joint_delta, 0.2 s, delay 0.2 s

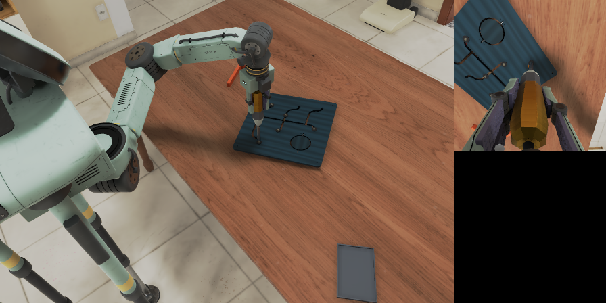R joints -51 98 71 106 -99 -111 37, 692 7 199, 2 11 -99, -100 6 -1, 33. Torso joints 615. Base. Camera 178 -699 1014, 31 57 -76, 80 -58 -11

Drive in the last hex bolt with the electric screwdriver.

R500497504503504502499467 B500500500
